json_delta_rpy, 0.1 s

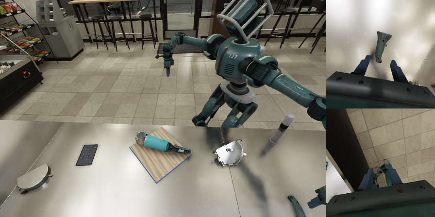R 399 -289 991, -1 0 -100, -49 -87 0, 40. L 215 781 898, 5 -3 -100, 85 -52 5, 58. Base. Camera 821 750 1618, -24 -71 -67, -93 37 -6

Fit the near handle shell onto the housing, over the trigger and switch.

{"right": {"position": {"x": 0.3, "y": 0.0, "z": -12.7}}, "left": {"position": {"x": 0.2, "y": -0.1, "z": -13.2}}}
